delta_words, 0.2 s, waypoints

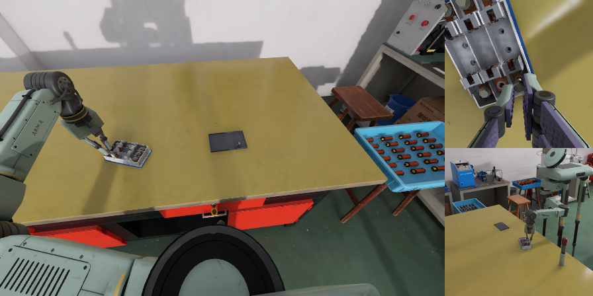R -423 485 400, 1 100 2, -55 2 -84, 9. Base. Camera 543, 0 77 63, 100 0 0

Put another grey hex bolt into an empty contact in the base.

R down 4 close 3
